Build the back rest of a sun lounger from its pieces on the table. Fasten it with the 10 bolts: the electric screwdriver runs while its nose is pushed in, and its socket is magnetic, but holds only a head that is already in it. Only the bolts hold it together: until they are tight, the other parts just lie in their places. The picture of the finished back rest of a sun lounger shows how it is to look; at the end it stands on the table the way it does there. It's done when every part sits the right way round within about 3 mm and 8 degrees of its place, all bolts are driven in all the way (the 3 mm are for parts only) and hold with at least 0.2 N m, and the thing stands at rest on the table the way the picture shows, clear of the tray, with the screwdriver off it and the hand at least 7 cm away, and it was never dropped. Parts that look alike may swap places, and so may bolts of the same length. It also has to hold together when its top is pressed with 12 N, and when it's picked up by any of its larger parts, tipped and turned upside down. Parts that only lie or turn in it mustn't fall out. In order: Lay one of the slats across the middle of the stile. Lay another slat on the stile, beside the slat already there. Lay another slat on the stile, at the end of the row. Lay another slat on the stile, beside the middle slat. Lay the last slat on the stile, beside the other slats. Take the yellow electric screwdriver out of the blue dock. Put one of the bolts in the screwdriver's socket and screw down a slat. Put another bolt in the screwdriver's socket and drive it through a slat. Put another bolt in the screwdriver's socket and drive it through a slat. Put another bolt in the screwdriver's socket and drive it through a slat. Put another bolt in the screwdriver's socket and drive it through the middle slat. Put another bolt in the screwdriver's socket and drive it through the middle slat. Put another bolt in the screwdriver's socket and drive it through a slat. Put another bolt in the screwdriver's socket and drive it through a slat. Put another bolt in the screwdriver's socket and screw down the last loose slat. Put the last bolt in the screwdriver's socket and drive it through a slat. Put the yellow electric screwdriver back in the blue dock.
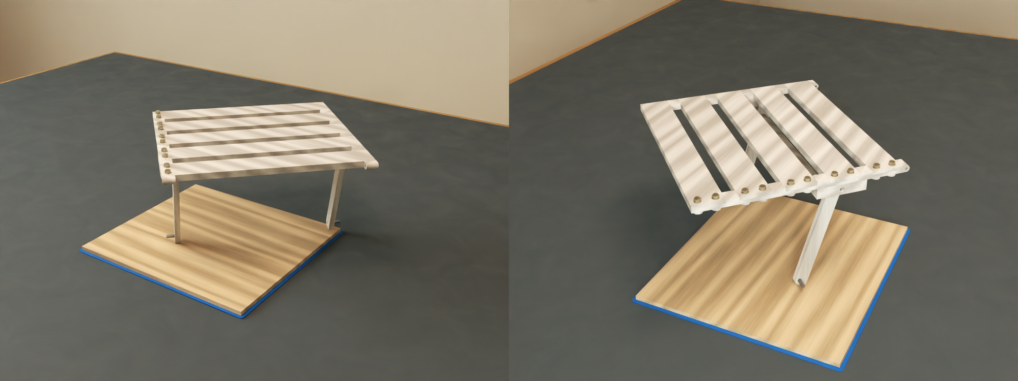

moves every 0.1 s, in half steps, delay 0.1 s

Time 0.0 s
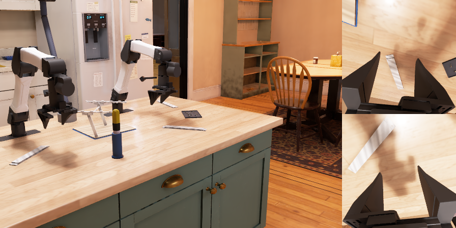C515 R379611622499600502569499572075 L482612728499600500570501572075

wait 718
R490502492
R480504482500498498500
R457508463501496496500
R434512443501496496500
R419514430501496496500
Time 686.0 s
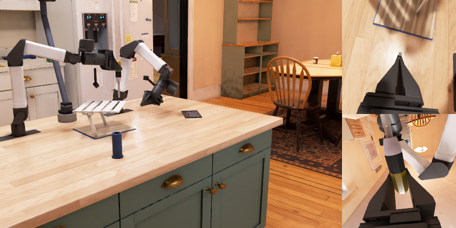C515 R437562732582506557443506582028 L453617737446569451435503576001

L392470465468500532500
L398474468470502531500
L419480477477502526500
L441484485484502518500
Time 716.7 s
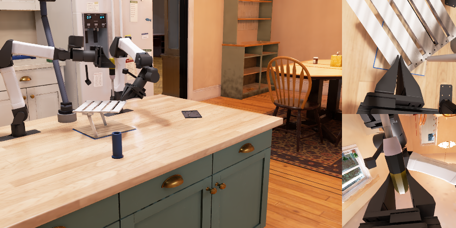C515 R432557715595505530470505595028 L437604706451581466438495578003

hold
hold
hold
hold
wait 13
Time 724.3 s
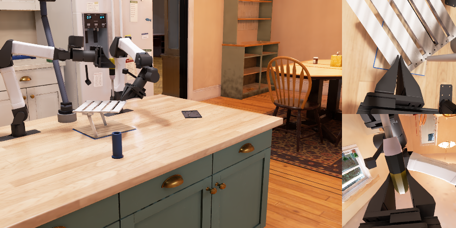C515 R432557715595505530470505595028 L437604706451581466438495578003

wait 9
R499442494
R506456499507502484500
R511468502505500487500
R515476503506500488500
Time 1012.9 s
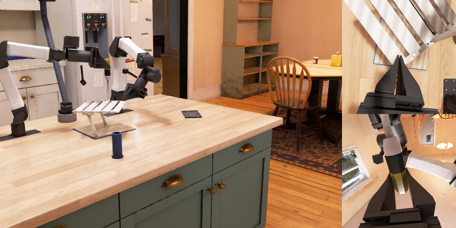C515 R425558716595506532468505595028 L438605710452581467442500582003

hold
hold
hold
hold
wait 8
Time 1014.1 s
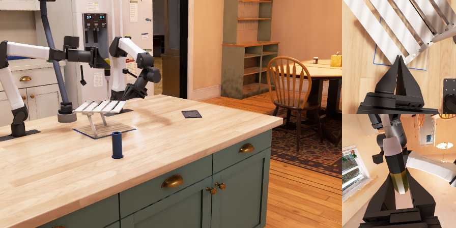C515 R425558716595506532468505595028 L438605710452581467442500582003

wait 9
R496454499
R504464501505500487500
R509472504508500488500
R514476507508500490500
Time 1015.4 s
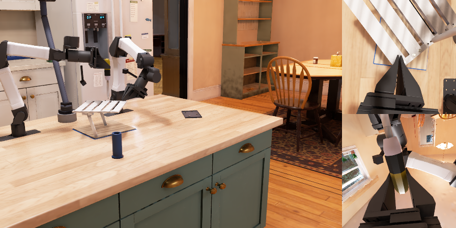C515 R426559716595507532468505595028 L438605710452581467442500582003

R516480509
R514478507506500490500
R509472504506500488500
R507470503506500488500
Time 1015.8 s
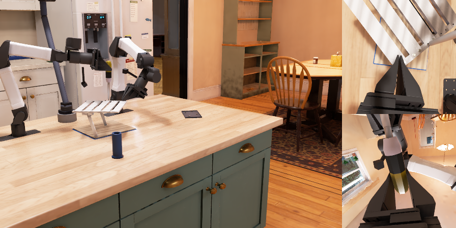C515 R427561717594509532468504595028 L438605710453581467442500582003

R505474503
R505478505504500491500
R507482503
R507486503503500493500
R507488503
R507490503
hold
R505492503501500496500
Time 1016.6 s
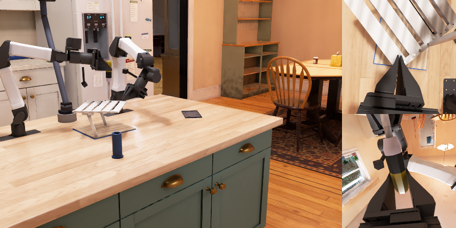C515 R427562717594509532468504595028 L438605710453581467442500582003

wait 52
R505488503
R504480501503500493500
R502468500504500489500
R496456501505500487500
R494448499505500485500
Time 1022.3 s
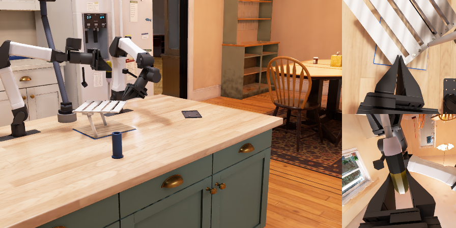C515 R427561717594508532468504595028 L438605710453582467442500582003

R491448498
R489450496
R491454498
R496460499503500487500
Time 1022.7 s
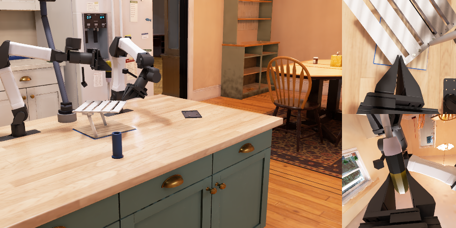C515 R427561717594508532468504595028 L438605710453582467442500582003

R500470500502500489500
R503476503502500491500
R504480501
R504484501503500493500
R505488503501500494500
R503492503501500496500
R504494501
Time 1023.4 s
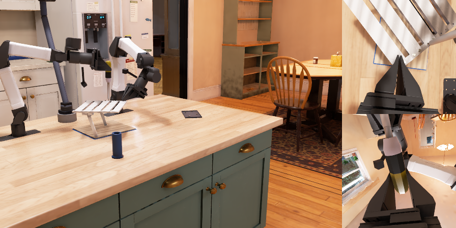C515 R427561717594509532468504595028 L438605710453582467442500582003

R503498503502500498500
R503500503500500498500
R504502501
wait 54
R502496502502500498500
R502482500503500493500
R498468500504500489500
R492454500505500485500
R491446496
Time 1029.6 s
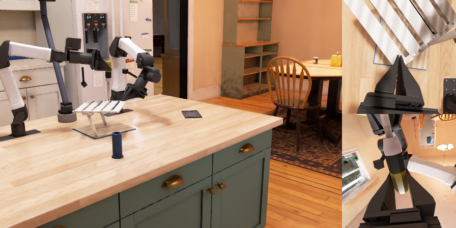C515 R427561717594509532468504595028 L438605710453582467442500582003

R491446496504500483500
R494450499
R498454500503500485500
R500462502503500487500
R503472503502500489500
R505478503502500491500
R507482503
R507484503501500494500
R507488503
R509492502501500496500
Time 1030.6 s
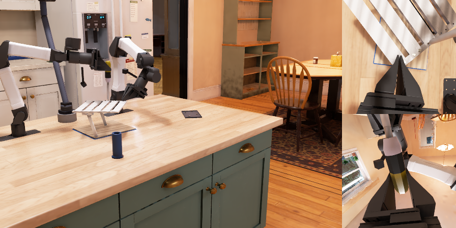C515 R426562717594509532468504595028 L438605710453582467442500582003

R507496505
R507500505502500498500
R507502503
R505498503
R504492501501500496500
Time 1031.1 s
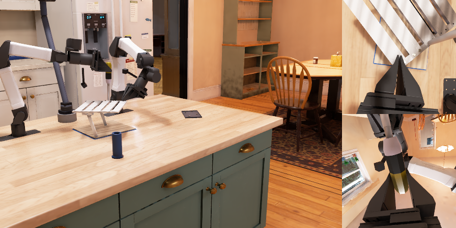C515 R427563717594510532468504595028 L438605710453582467442500582003

R502492502
hold
hold
hold
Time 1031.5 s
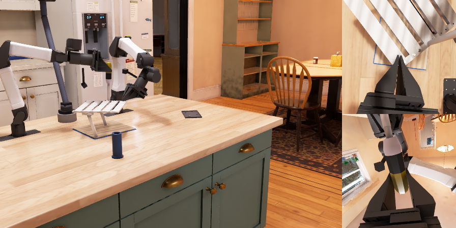C515 R427563717594510531468504595028 L438605710453582467442500582003

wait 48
R502504502500500500500
R500530500498500509500
R495562497494500520500
R487598497489500531500
R480636494483500545500
R471674490480500558500
R464696488478500564500
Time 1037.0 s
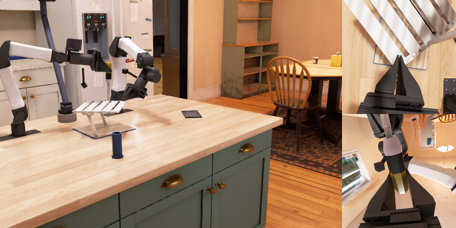C515 R427564717594511532468504595028 L438605710453582467442500582003

R460702484477500569500
R459706483475502569500
hold
R459702481
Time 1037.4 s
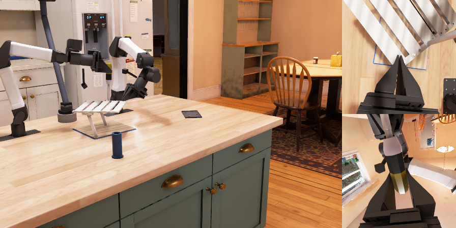C515 R427565717594513532467504594028 L438605710453582467442500582003

hold
hold
R459702483
hold
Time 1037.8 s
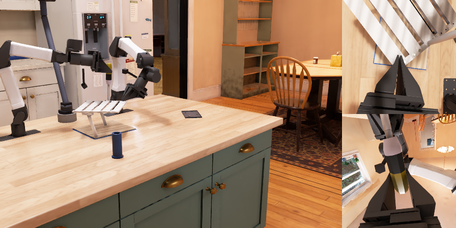C515 R427565717594513532468504595028 L438605710453582467442500582003

hold
hold
R459702483
hold
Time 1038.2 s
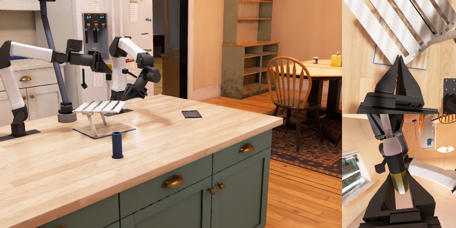C515 R427565717594513532468504595028 L438605710453582467442500582003

R459702483
hold
hold
R459702481
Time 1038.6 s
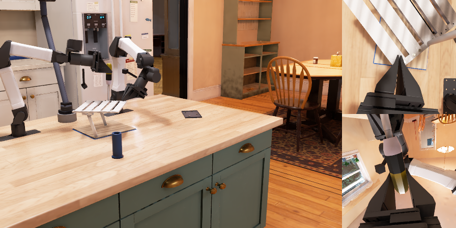C515 R427566717594513532468504595028 L438605710453582467442500582003

hold
hold
hold
hold
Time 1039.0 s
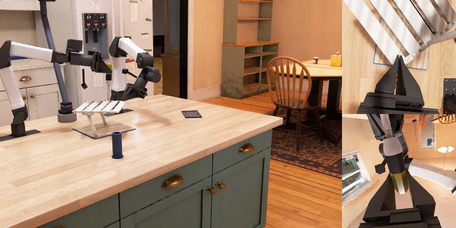C515 R427566717594513532468504595028 L438605710453582467443500582003

hold
R459702483
hold
hold
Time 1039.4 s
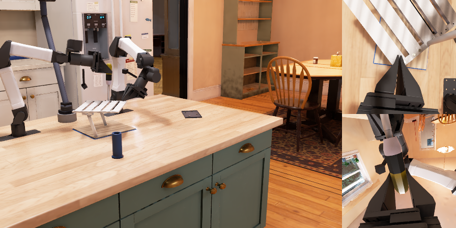C515 R427566717594513532468504595028 L438605710453582467443500582003

R459702481475500569500
hold
R459700483
hold
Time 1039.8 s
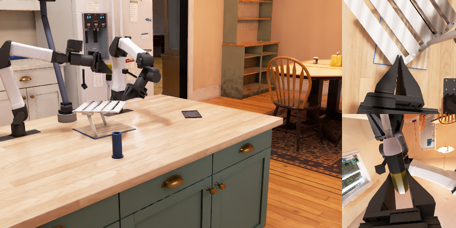C515 R427566717594513532468504595028 L438605710453582467443500582003

hold
hold
hold
hold
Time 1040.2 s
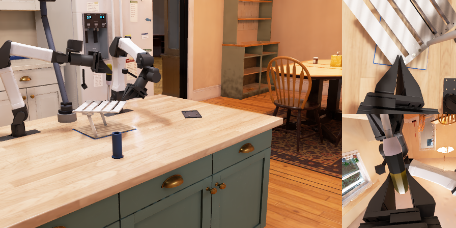C515 R427566717594513532468504594028 L438605710453582467443500582003

hold
hold
hold
hold
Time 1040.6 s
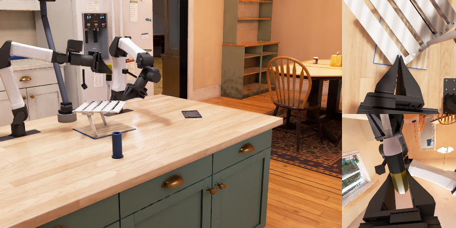C515 R427566717594513532467504594028 L438605710453582467443500582003

R459694483476502567500
R465676483479502560500
R474640485484502549500
R483604489488502536500
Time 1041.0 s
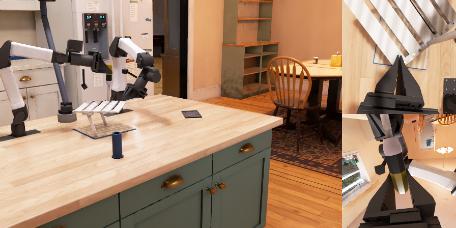C515 R427566717594513532467504594028 L438605710453582467443500582003

R490566494493502522500
R498532498496502511500
R502504500500502502500
R504490501502502498500
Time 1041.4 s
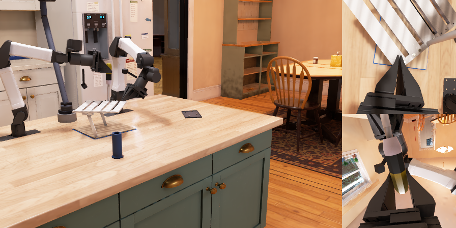C515 R427564717594511532467504594028 L438605710453582467443500582003

R504490501
R504490501502500498500
hold
R505490503
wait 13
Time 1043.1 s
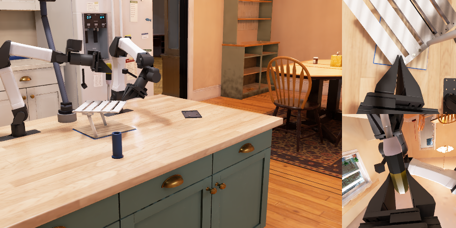C515 R427564717594511532468504595028 L438605710453582467443500582003

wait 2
R504480501503500493500
R500450500506500482500 L506532507511502493500
R496420501510500471500 L506534509513502493500
R493394495512502460500 L507538511515502493500
R488370494516502451500 L509542512517500492500
